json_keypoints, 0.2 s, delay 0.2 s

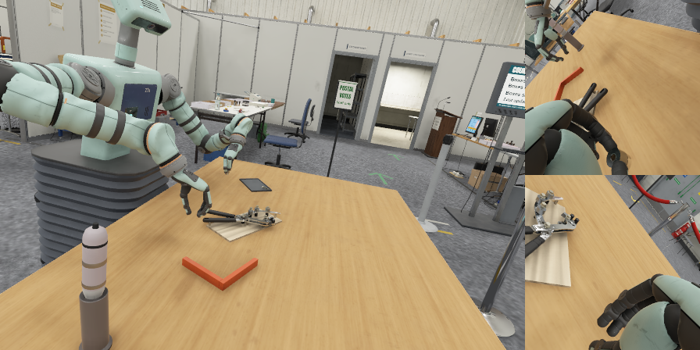R 468 -297 112, 0 0 -100, 97 26 0, 14, tips 13 26 104, 20 52 106, 5 53 105. L 422 107 93, -2 0 -100, -8 100 0, 5, tips 14 -25 90, 15 -50 92, 5 -37 54. Base. Camera 739 -945 449, -16 94 -30, 97 21 14
{"right": {"points": [467.8, -297.0, 231.8, 452.2, -301.1, 111.7, 484.5, -292.4, 111.9], "thumb": [13.2, 26.3, 104.5], "index": [19.6, 52.1, 105.7], "middle": [5.2, 52.7, 105.3]}, "left": {"points": [423.6, 106.8, 213.1, 420.8, 119.6, 93.1, 422.8, 94.2, 93.0], "thumb": [14.5, -25.4, 90.2], "index": [15.3, -49.7, 91.7], "middle": [5.3, -37.2, 54.3]}, "base": [0.0, 0.0, 0.000]}

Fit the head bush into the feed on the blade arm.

{"right": {"points": [467.9, -297.3, 231.7, 452.1, -301.4, 111.6, 484.7, -292.5, 111.8], "thumb": [13.2, 26.1, 104.5]}, "left": {"points": [485.3, 38.4, 210.5, 482.4, 47.8, 90.5, 487.1, 28.4, 90.5], "thumb": [15.3, -28.6, 89.2], "index": [16.1, -45.1, 89.6], "middle": [5.4, -37.3, 54.2]}, "base": [0.0, -0.1, 0.000]}
